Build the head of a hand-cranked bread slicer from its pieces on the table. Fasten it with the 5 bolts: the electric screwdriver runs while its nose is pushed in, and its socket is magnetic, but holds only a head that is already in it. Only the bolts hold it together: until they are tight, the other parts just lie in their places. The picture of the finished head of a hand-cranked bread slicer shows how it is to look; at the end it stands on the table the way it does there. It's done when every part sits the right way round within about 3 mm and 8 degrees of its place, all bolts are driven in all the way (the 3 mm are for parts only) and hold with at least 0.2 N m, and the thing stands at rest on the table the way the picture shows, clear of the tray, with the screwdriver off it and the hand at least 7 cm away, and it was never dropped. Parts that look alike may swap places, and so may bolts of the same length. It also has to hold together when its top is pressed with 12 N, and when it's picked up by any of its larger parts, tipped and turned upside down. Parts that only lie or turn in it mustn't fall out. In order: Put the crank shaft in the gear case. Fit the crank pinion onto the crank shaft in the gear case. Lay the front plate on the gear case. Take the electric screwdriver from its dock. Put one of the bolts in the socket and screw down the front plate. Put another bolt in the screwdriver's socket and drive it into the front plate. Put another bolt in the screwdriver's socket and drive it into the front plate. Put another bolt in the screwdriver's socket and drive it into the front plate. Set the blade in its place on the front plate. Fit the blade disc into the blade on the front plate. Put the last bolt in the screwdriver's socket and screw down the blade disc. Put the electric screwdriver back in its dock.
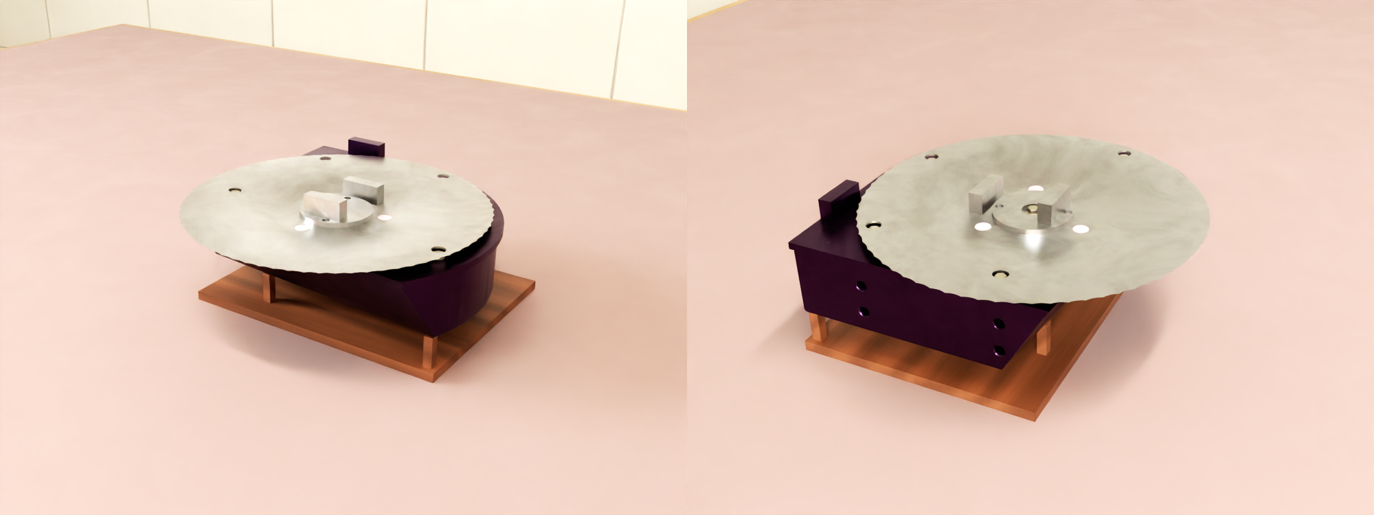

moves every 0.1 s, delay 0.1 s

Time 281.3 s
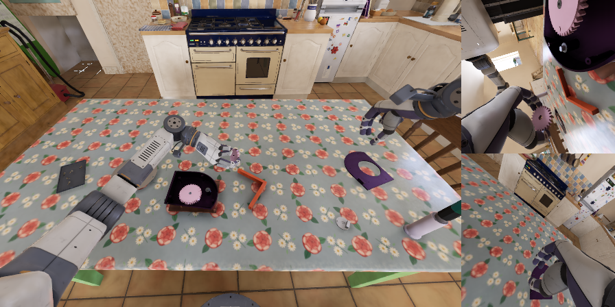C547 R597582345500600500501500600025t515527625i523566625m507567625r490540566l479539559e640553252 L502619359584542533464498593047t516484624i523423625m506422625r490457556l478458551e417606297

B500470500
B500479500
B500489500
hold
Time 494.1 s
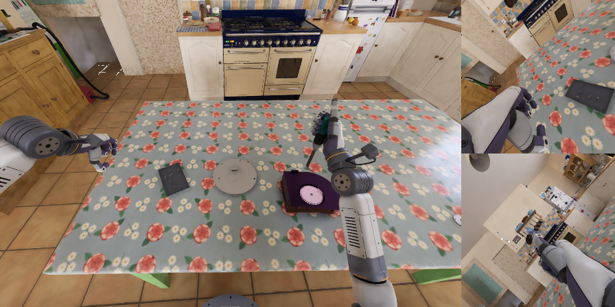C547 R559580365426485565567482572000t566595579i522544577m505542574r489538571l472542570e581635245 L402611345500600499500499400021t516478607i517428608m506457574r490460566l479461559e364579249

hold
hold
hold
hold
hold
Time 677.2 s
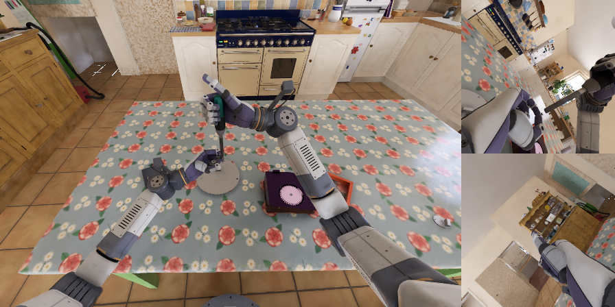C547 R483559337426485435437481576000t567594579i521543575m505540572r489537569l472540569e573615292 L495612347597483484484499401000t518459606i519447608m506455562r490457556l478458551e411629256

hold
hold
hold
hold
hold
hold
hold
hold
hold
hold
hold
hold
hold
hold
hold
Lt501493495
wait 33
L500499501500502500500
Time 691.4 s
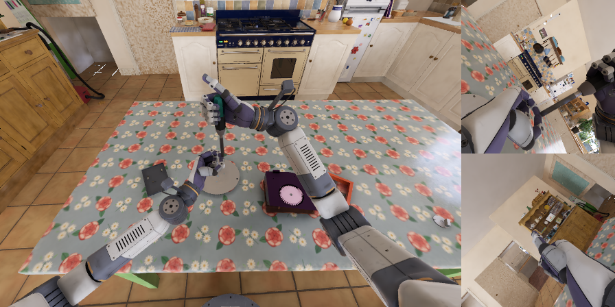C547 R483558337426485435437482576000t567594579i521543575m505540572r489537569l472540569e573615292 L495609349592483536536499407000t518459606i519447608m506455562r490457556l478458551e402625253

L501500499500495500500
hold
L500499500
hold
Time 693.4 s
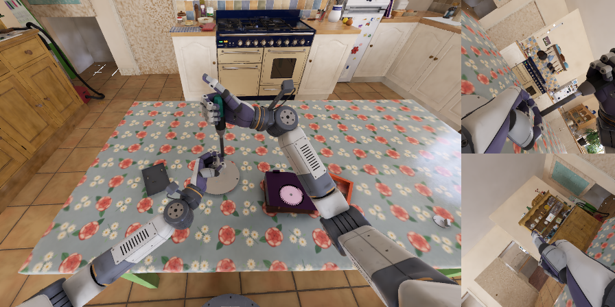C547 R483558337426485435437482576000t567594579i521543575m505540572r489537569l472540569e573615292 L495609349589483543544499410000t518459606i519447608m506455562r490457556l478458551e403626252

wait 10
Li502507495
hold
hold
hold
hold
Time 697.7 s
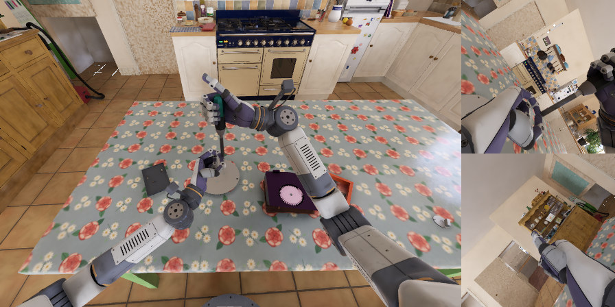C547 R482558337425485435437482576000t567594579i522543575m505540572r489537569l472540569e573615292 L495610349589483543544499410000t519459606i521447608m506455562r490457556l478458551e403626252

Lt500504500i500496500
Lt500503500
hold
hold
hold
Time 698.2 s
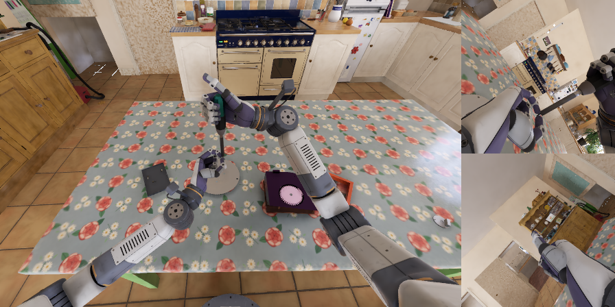C547 R483558337426485435437481576000t567594579i521543575m505540572r489537569l472540569e573615292 L495609349589483543544499410000t519463606i521443608m506455562r490457556l478458551e403626252

Lt500504500i499495500m500501505r500500503l501502502
Lt499504500i499494500m500502507r500500504l500502505
Li498495500m500502508r500501503l500501504
L500500500i498499500m500500506r500502506l500501503
R500498500 Li498501500m500499505r500501504l500500502
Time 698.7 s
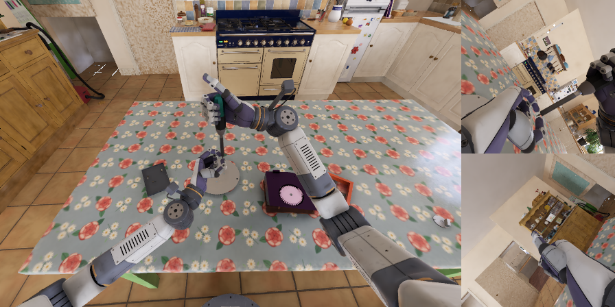C547 R483558337426485435437481576000t567594579i521543575m505540572r489537569l472540569e573615292 L495609349589483543544499410004t518466606i520437608m506457569r490457560l478460555e403626252

hold
R500495500 L498501499r500500502l501500502
R500491499 L496503498i500501500l501500502
R503488499 L493504497
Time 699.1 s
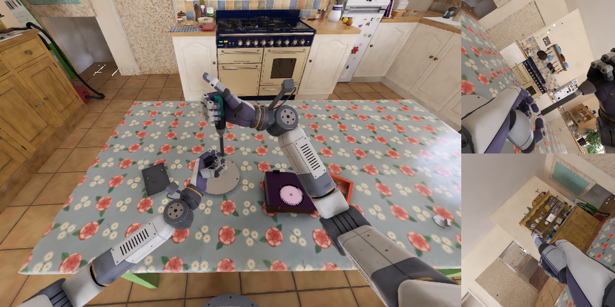C547 R483557337426485435437481576000t567594579i521543575m505540572r489537569l472540569e573615293 L495610349589483543544499410004t518467606i518438608m506456574r490459564l478461557e403626252

R509487500501502501500 L490505495t500501501r500501501l500500502
R520496501501504502500 L489505494
R532513502500507503500 L490504494r500501501
R540523502500509504500e522519468 L499504498
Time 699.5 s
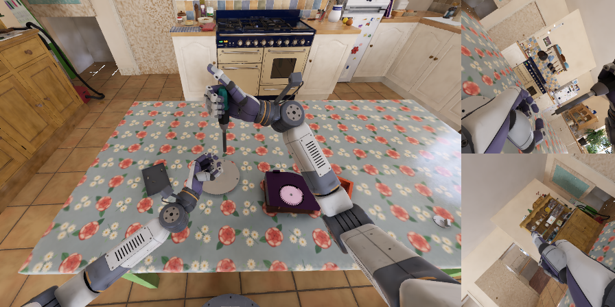C547 R487553337424484437440480577000t567594579i521543575m505540572r489537569l472540569e575614292 L491612347589483543544499410005t518467606i518439608m506456574r490460566l479461559e401626248

R542524501501509505500 L512504505
R542522501501509505500 L523504510
R542521501501509505500 L528504512
R543520500501510505500 L526503511
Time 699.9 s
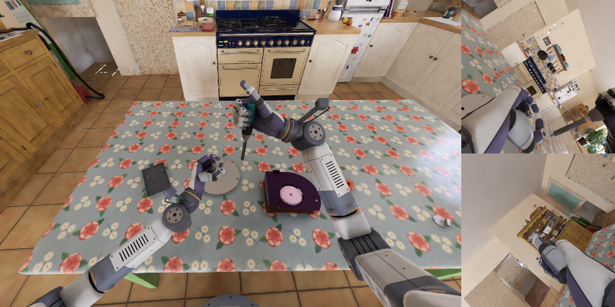C547 R503563339418479448452476585000t567594579i521543575m505540572r489537569l472540569e583622279 L495613348589483543544499410005t518468607i518439608m506456574r490460566l479461560e405628249

R542520499501510504500 L520501507
R542521499501509504500 L511500504
R542522499502509505500
R539523500502508504500 L500501500
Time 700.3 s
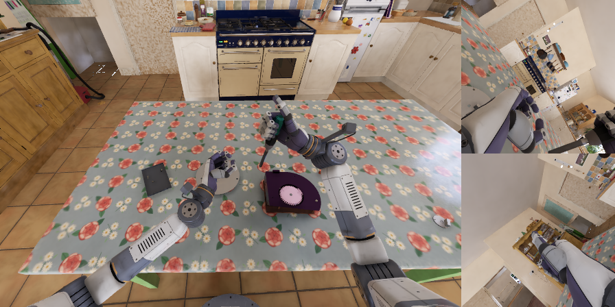C547 R521572339412473460467473590000t567594579i521543575m505540572r489537569l472540569e587628264 L503614352589483543544499410005t518468607i518439608m506456574r490460566l479461560e412630254

R534522500502507503500e501506479
R523522500501505503500
R511522499
R501515499
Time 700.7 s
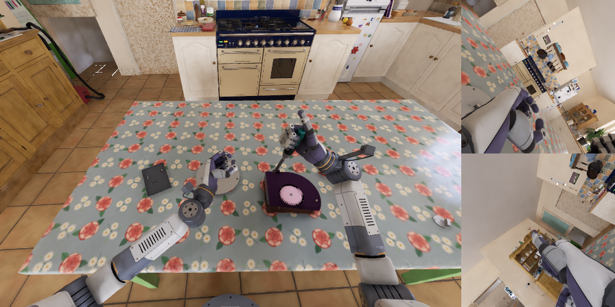C547 R536581340410469470479470593000t567594579i521543575m505540572r489537569l472540569e587631254 L503614352589483543544499410005t518468607i518439608m506456574r490460566l479461560e412630254

R499506499
hold
hold
hold
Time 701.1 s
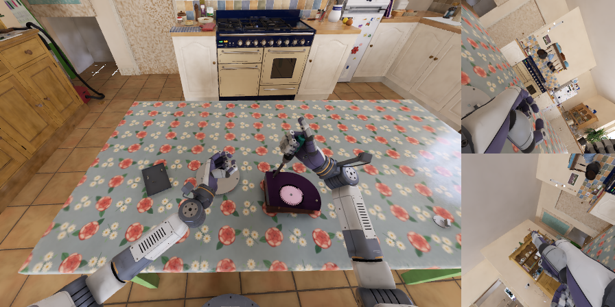C547 R536585339410469470479469593000t567594579i521543575m505540572r489537569l472540569e586632253 L503614352589483543544499410005t518468607i518439608m506456574r490460566l479461560e412630254

hold
hold
hold
hold
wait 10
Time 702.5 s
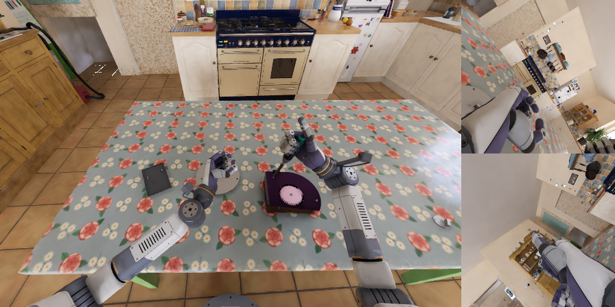C547 R536585339410469469479469593000t567594579i521543575m505540572r489537569l472540569e586632253 L503614352589483543544499410005t518468607i518439608m506456574r490460566l479461560e412630254

hold
hold
hold
hold
hold
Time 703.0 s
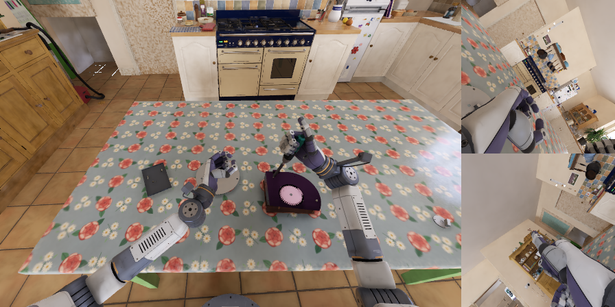C547 R536585339410469469479469593000t567594579i521543575m505540572r489537569l472540569e586632253 L503614352589483543544499410005t518468607i518439608m506456574r490460566l479461560e412630254

hold
hold
hold
hold
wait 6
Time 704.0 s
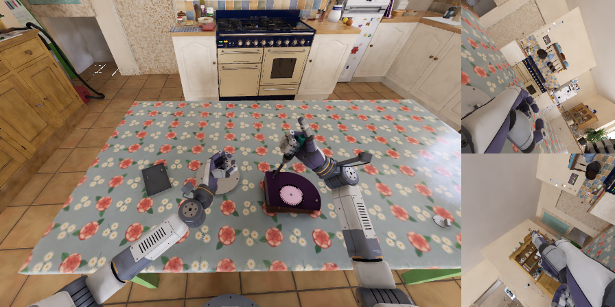C547 R536585339410469469479469593000t567594579i521543575m505540572r489537569l472540569e586632253 L503614352589483543544499410005t518468607i518439608m506456574r490460566l479461560e412630254

hold
hold
hold
hold
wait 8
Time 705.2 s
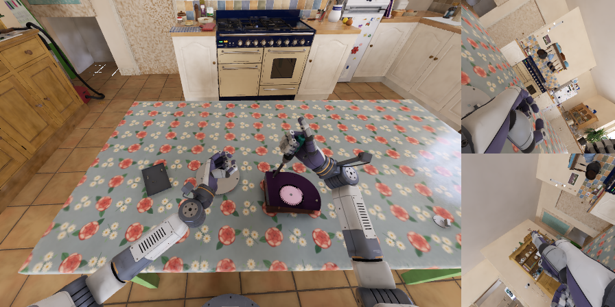C547 R536585339410469469479469593000t567594579i521543575m505540572r489537569l472540569e586632253 L503614352589483543544499410005t518468607i518439608m506456574r490460566l479461560e412630254

hold
hold
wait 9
R500501501
R501505503
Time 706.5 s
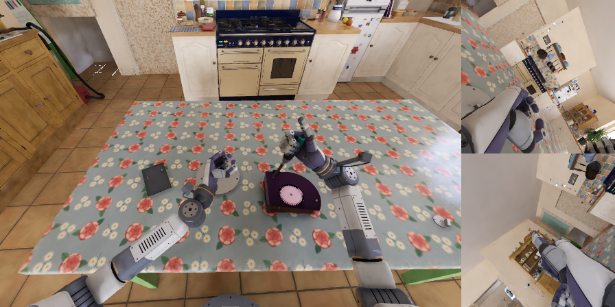C547 R536585339410469469479469593000t567594579i521543575m505540572r489537569l472540569e586632253 L503614352589483543544499410005t518468607i518439608m506456574r490460566l479461560e412630254

R502506504
hold
hold
hold
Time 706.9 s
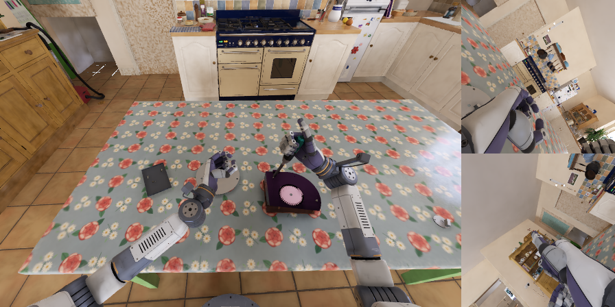C547 R537587340410468469479469593000t567594579i521543575m505540572r489537569l472540569e585632254 L503614352589483543544499410005t518468607i518439608m506456574r490460566l479461560e412630254

hold
R500500500
hold
hold
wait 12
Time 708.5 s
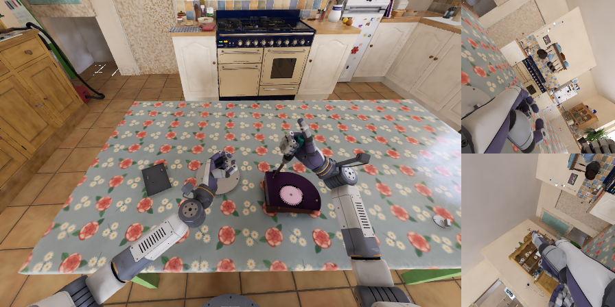C547 R537587341410469469479469593000t567594579i521543575m505540572r489537569l472540569e585632254 L503614352589483543544499410005t518468607i518439608m506456574r490460566l479461560e412630254

hold
hold
hold
hold
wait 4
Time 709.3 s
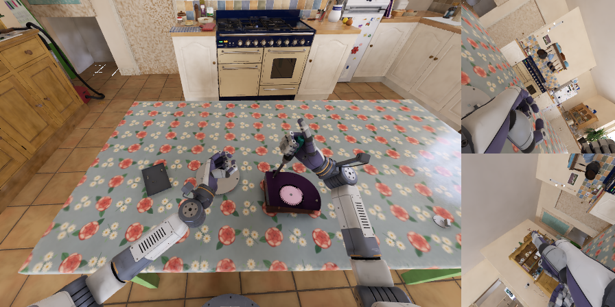C547 R537587341410469469479469593000t567594579i521543575m505540572r489537569l472540569e585632254 L503614352589483543544499410005t518468607i518439608m506456574r490460566l479461560e412630254

hold
hold
hold
hold
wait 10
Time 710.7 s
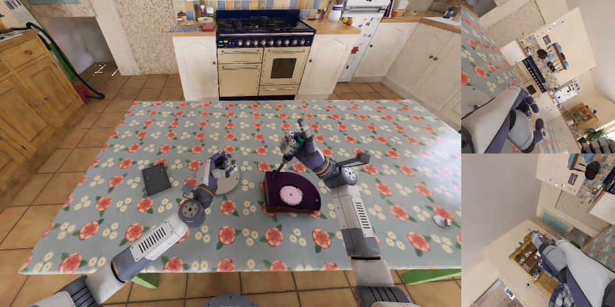C547 R537587341410469469479469593000t567594579i521543575m505540572r489537569l472540569e585632254 L503614352589483543544499410005t518468607i518439608m506456574r490460566l479461560e412630254

hold
hold
hold
hold
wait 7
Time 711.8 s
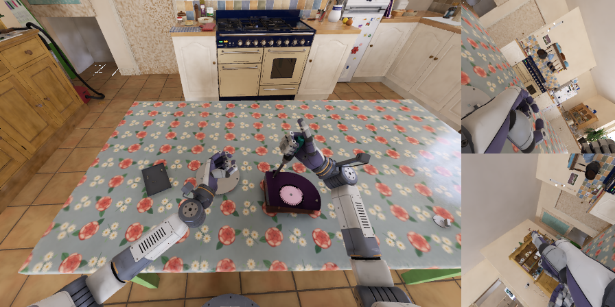C547 R537587341410469469479469593000t567594579i521543575m505540572r489537569l472540569e585632254 L503614352589483543544499410005t518468607i518439608m506456574r490460566l479461560e412630254

hold
hold
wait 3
R500501499
R500502499
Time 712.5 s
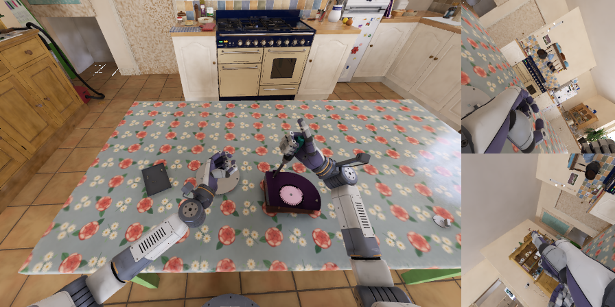C547 R537587341410469469479469593000t567594579i521543575m505540572r489537569l472540569e585632254 L503614352589483543544499410005t518468607i518439608m506456574r490460566l479461560e412630254

R500502500
R500502500
hold
hold
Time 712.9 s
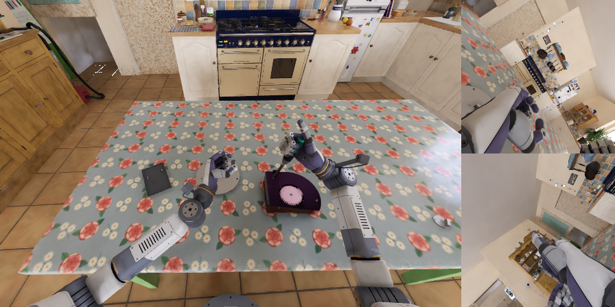C547 R537588340410469469479469593000t567594579i521543575m505540572r489537569l472540569e585632254 L503614352589483543544499410005t518468607i518439608m506456574r490460566l479461560e412630254

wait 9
R501500500
R502500500
R502500499
R502500499
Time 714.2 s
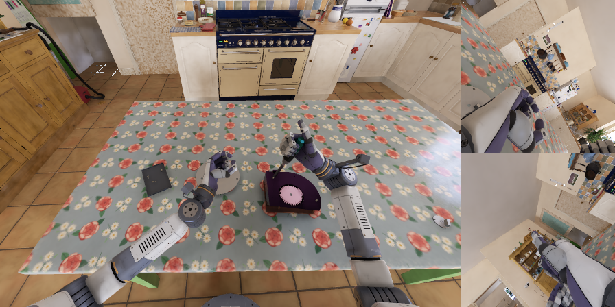C547 R537588340410469469479469593000t567594579i521543575m505540572r489537569l472540569e585632254 L503614352589483543544499410005t518468607i518439608m506456574r490460566l479461560e412630254

hold
R502500500
R502500499
hold
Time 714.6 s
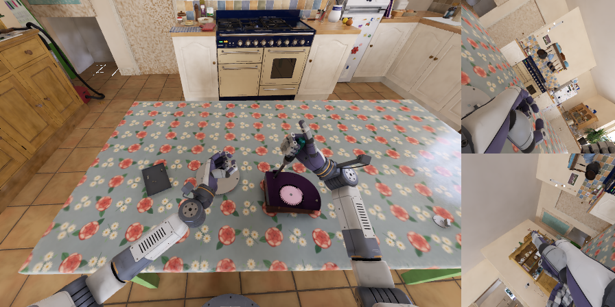C547 R538588340410469469479469593000t567594579i521543575m505540572r489537569l472540569e585632253 L503614352589483543544499410005t518468607i518439608m506456574r490460566l479461560e412630254

R501499499
hold
R496500501500500497500
R488500502499500493500
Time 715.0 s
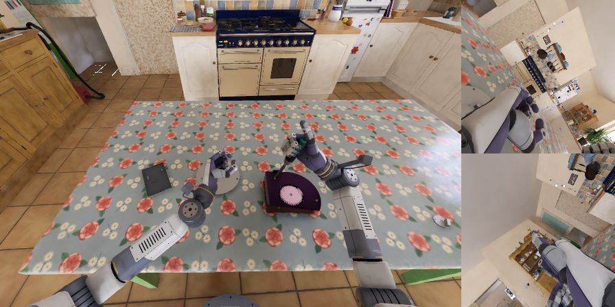C547 R539588340410469469479469593000t567594579i521543575m505540572r489537569l472540569e586632253 L503614352589483543544499410005t518468607i518439608m506456574r490460566l479461560e412630254

R484500504498500492500
R484500506497501492500
R485500506497501492500
R485501506497500493500
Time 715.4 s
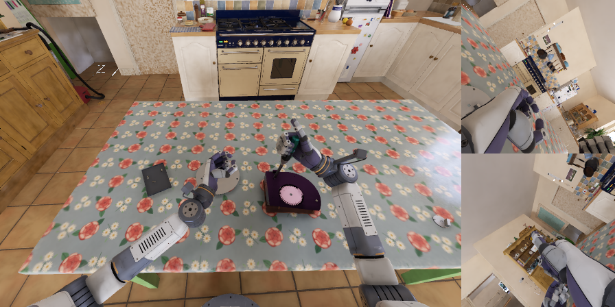C547 R533589341407477470476474594000t567594579i521543575m505540572r489537569l472540569e588630255 L503614352589483543544499410005t518468607i518439608m506456574r490460566l479461560e412630254

R488500505498500494500
R490500504498500495500
R495500503
R498500501
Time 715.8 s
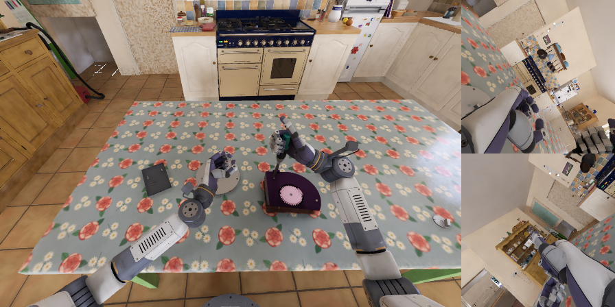C547 R528589344406484471474480594000t567594579i521543575m505540572r489537569l472540569e591628258 L503614352589483543544499410005t518468607i518439608m506456574r490460566l479461560e412630254

hold
hold
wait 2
Re474511500
hold
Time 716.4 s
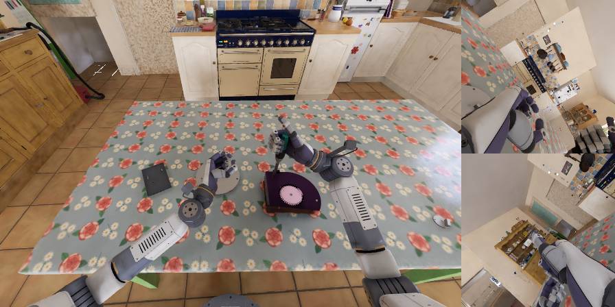C547 R527589344406485471474480595000t567594579i521543575m505540572r489537569l472540569e591628258 L503614352589483543544499410005t518468607i518439608m506456574r490460566l479461560e412630254

hold
hold
hold
hold
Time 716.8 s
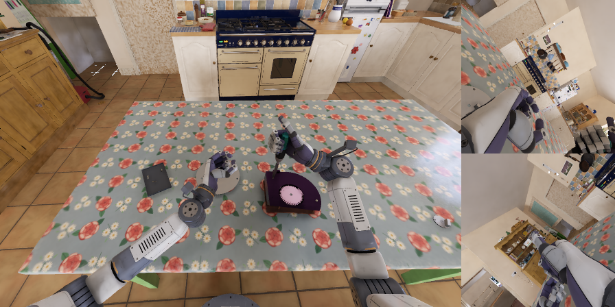C547 R527589344406484471474480595000t567594579i521543575m505540572r489537569l472540569e584631258 L503614352589483543544499410005t518468607i518439608m506456574r490460566l479461560e412630254

hold
hold
hold
hold
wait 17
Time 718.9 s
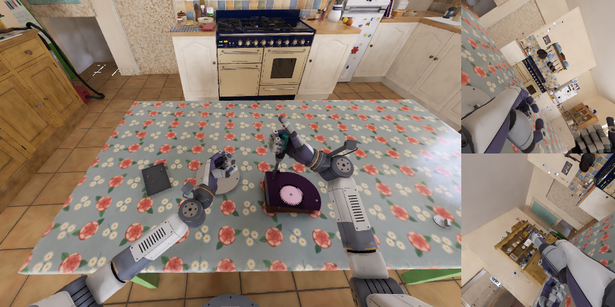C547 R527589344406484471474480595000t567594579i521543575m505540572r489537569l472540569e584631258 L503614352589483543544499410005t518468607i518439608m506456574r490460566l479461560e412630254

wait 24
R500499499
R502497499
R504496498501500501500
R506496497502500503500
R506498496502500504500
R507499496502500504500
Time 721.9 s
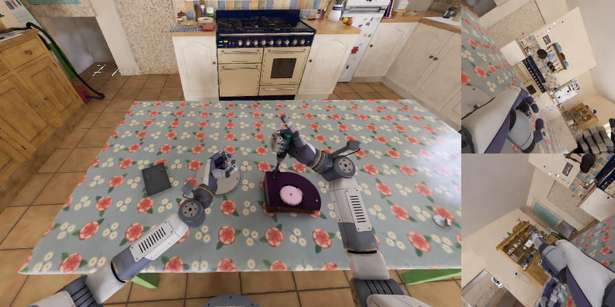C547 R529588343406483471475479594000t567594579i521543575m505540572r489537569l472540569e584631257 L503614352589483543544499410005t518468607i518439608m506456574r490460566l479461560e412630254

R508499496502500504500
R509499497502500504500
R509499497502500505500
R509500496502500504500
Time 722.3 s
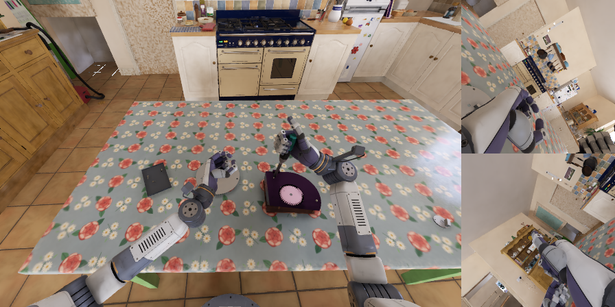C547 R532588342407477471477475594000t567594579i521543575m505540572r489537569l472540569e582632256 L503614352589483543544499410005t518468607i518439608m506456574r490460566l479461560e412630254

R508500496502500504500
R507500497502499504500
R505500498502499503500
hold
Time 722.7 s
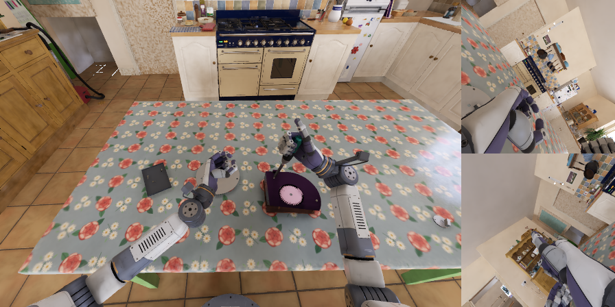C547 R536588340409472470478471593000t567594579i521543575m505540572r489537569l472540569e580633254 L503614352589483543544499410005t518468607i518439608m506456574r490460566l479461560e412630254

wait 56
R499499499
hold
R499501499
R499502500
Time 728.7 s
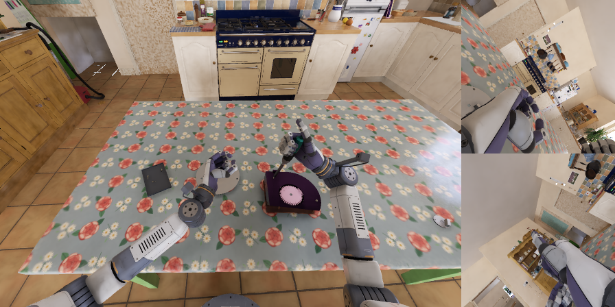C547 R536588340409471469478470593000t567594579i521543575m505540572r489537569l472540569e579633254 L503614352589483543544499410005t518468607i518439608m506456574r490460566l479461560e412630254

hold
R500501500
hold
hold
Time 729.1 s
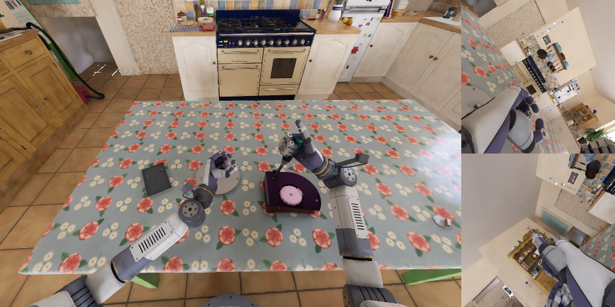C547 R536588340409471469478470593000t567594579i521543575m505540572r489537569l472540569e579634254 L503614352589483543544499410005t518468607i518439608m506456574r490460566l479461560e412630254

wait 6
R501500500
R502500499
hold
R501499499
R501500499
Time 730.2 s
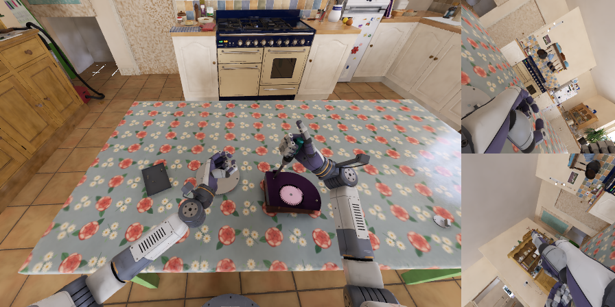C547 R536589340409471469478470593000t567594579i521543575m505540572r489537569l472540569e579634254 L503614352589483543544499410005t518468607i518439608m506456574r490460566l479461560e412630254

R502500499
R502500499
R502500499
hold
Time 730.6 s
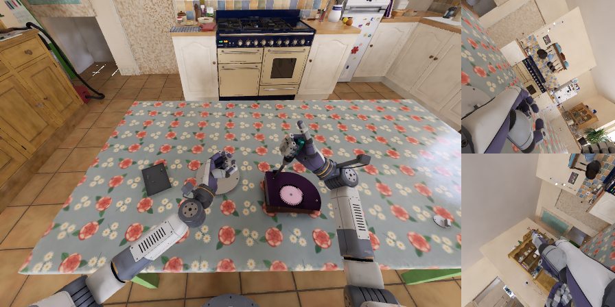C547 R537589339410471469478469593000t567594579i522543575m505540572r489537569l472540569e579634254 L503614352589483543544499410005t518468607i518439608m506456574r490460566l479461560e412630254

R502501499
R500501500
R496500502499501497500i501499496
R491500504498501494500
